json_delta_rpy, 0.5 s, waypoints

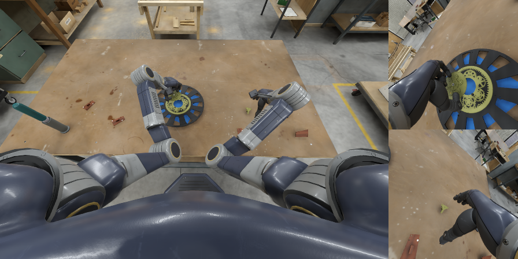R 473 -301 877, -1 1 -100, 99 -17 -1, 96, tips 15 -12 123, 21 106 124, 4 106 125, -13 107 122, -28 104 102. L 578 111 837, 1 -1 -100, -80 61 -2, 28, tips 16 -18 107, 16 -77 108, 6 -44 66, -10 -41 59, -21 -41 53. Base. Head 0 64. Camera 96 0 1396, 44 0 -90, 0 -100 0

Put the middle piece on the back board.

{"right": {"position": {"x": 0.2, "y": 0.8, "z": -14.7}, "rotation": {"roll": -0.4, "pitch": -0.5, "yaw": -0.2}}, "left": {"position": {"x": -0.1, "y": -0.2, "z": -14.0}, "grip": 0.14, "thumb": {"thumb_x": -1.0, "thumb_y": -4.0, "thumb_z": -1.0}, "index": {"index_x": 0.1, "index_y": 4.9, "index_z": -1.7}, "middle": {"middle_x": 0.0, "middle_y": 0.0, "middle_z": -0.1}, "ring": {"ring_x": -0.1, "ring_y": 0.5, "ring_z": 0.0}, "little": {"little_x": 0.3, "little_y": 0.0, "little_z": -0.1}}, "base": {"forward": 0.0, "left": 0.2, "turn_left": 0.0}}
